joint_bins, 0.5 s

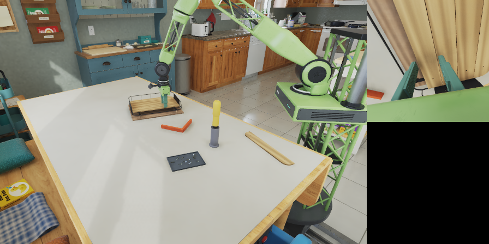R joints 5 52 106 -9 21 -21, 850 -89 43, 2 -6 -100, 42 -90 7, 49. Torso joints 688. Base. Camera 574 1183 600, 11 -88 -47, -99 -12 -1

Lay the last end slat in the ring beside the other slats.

131 106 127 150 154 104 137 128 128 128 128
